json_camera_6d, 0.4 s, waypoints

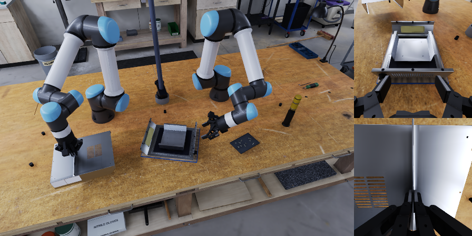R -511 171 1076, 1 72 69, -95 22 -22, 2. L 149 71 1199, -77 38 52, 14 -69 71, 85. Camera 999, -2 -73 -69
{"right": {"position": [-0.511, 0.171, 1.076], "rotation": [0.305, 0.654, -0.692, -0.952, 0.217, -0.215], "gripper": 0.002}, "left": {"position": [0.149, 0.071, 1.199], "rotation": [-0.625, -0.620, -0.473, 0.144, -0.688, 0.712], "gripper": 0.085}}

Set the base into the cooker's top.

{"right": {"position": [-0.429, 0.123, 1.068], "rotation": [0.680, 0.492, -0.544, -0.733, 0.476, -0.486], "gripper": 0.000}, "left": {"position": [0.149, 0.071, 1.199], "rotation": [-0.626, -0.620, -0.473, 0.144, -0.687, 0.712], "gripper": 0.085}}
